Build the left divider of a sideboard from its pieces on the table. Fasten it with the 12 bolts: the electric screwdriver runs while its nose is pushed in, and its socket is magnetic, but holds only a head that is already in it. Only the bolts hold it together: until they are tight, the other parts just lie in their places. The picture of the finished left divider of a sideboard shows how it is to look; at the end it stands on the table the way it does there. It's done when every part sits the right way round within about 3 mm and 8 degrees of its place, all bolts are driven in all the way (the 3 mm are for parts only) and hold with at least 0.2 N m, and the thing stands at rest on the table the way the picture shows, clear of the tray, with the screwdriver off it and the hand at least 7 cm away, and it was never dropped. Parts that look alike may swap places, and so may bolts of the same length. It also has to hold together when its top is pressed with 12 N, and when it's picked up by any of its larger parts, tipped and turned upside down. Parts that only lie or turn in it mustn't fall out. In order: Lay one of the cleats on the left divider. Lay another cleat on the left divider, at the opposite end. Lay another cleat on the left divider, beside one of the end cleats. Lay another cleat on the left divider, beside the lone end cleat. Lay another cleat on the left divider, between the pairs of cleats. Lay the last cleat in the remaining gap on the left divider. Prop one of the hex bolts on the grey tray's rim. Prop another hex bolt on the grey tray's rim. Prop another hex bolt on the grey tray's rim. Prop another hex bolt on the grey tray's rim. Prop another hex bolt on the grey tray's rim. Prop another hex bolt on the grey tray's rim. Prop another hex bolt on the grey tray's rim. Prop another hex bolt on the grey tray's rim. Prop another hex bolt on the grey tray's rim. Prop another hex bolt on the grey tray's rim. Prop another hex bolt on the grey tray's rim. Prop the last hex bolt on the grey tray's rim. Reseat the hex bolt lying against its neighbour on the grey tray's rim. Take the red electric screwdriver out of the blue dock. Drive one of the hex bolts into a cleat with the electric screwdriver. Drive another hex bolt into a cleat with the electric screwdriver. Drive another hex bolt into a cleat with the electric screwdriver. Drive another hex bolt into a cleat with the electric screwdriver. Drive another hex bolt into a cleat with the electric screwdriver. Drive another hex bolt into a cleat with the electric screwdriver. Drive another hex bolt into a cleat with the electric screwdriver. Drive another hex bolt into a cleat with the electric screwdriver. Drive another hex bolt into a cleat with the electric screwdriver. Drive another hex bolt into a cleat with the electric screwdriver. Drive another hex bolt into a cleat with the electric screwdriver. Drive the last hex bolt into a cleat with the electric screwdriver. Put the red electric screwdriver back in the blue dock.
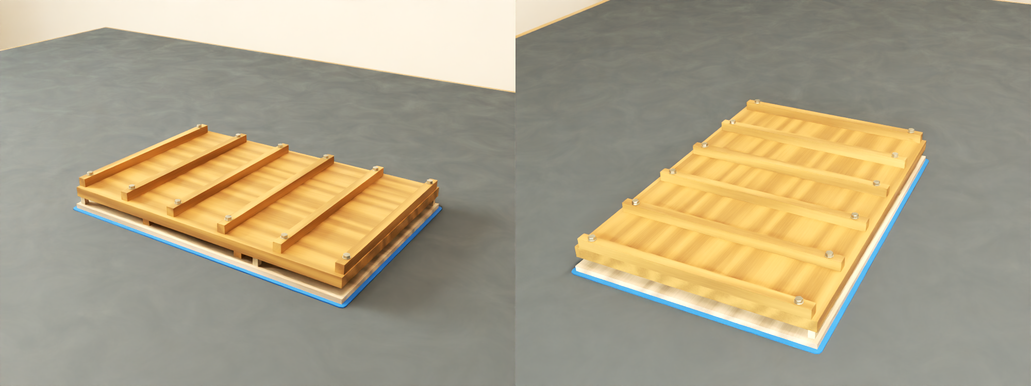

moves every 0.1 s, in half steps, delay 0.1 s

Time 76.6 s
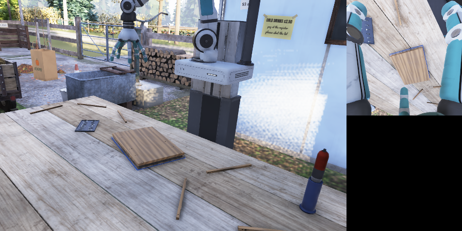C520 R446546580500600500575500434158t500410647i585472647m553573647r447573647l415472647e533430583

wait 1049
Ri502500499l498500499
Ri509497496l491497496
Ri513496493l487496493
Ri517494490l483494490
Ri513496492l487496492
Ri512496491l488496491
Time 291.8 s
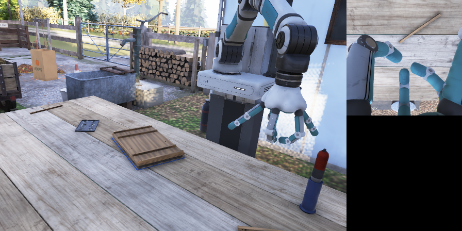C520 R575569396500600500491500400022t500481633i613464629m511515633r489515633l388464630e574473493

B499513500
hold
hold
hold
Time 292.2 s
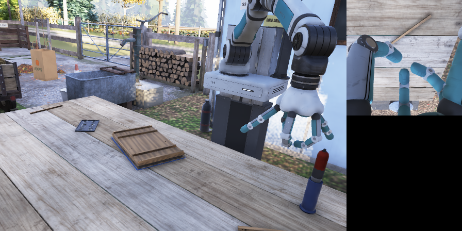C520 R581569392500600500491500400022t500481633i613464629m511515633r489515633l388464630e580473489

hold
hold
hold
hold
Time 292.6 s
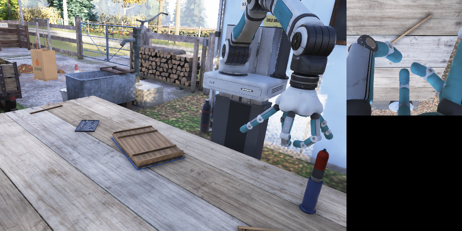C520 R581569392500600500491500400022t500481633i613464629m511515633r489515633l388464630e580473489

hold
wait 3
R501502504
R501530504
R501566502
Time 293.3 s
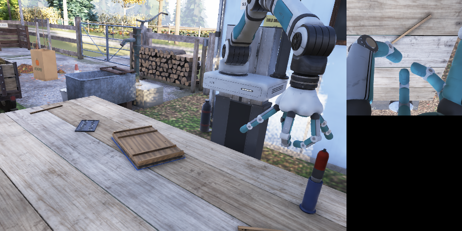C520 R581569392500600500491500400022t500481633i613464629m511515633r489515633l388464630e580473489

R503590501
R503598501
R503602501
R503602501
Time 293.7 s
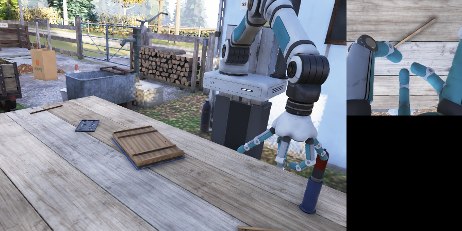C520 R581587392500600501491501400022t500481633i613464629m511515633r489515633l388464630e580480484

R504602501
R504602501
R503588501
R501566502
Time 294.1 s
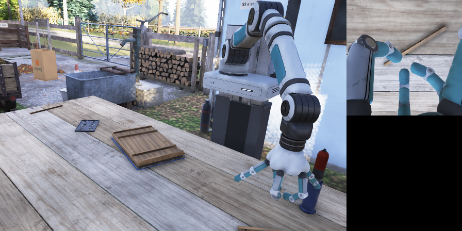C520 R582611391500600501491501400022t500481633i613464629m511515633r489515633l388464630e581493477

R501536502
hold
hold
hold
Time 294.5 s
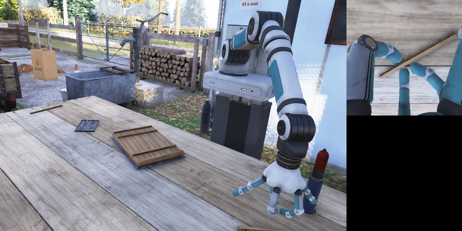C520 R582621391500600500491500400022t500481633i613464629m511515633r489515633l388464630e581499475

hold
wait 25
R498508494
R495524480
R492534471
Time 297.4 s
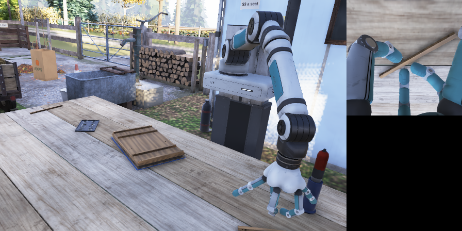C520 R582621391500600500491500400022t500481633i613464629m511515633r489515633l388464630e581500474

R490538465500502500500
R492536471
R497532484
R500524494
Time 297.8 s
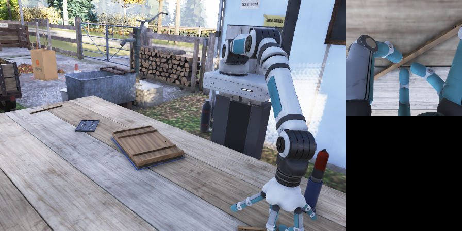C520 R580630383500600501490501400022t500481633i613464629m511515633r489515633l388464630e580514471

R499520498
R501512502
hold
hold
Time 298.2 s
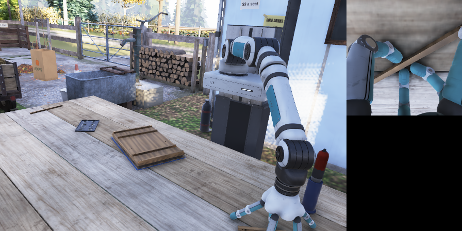C520 R580634382500600501490501400021t500481632i613464629m511515632r489515632l388464630e580520470

hold
Rm501501501r500501501
hold
Rr499502501
R499498503
R499496503t500502501m499499501r501499501
Rt500505500m497496500r503496500
hold
Rt500505500m497496500r503496500
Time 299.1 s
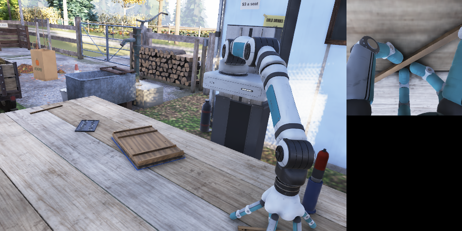C520 R580634382500600500490500400016t500484633i613464629m510513633r490513633l388464630e580519470

Rt500505500m497496500r503496500
Rt500505500m497496500r503496500
Rt500500499m499500500r502498500
Rt500501498i498500502m499499498r501499498l501500500
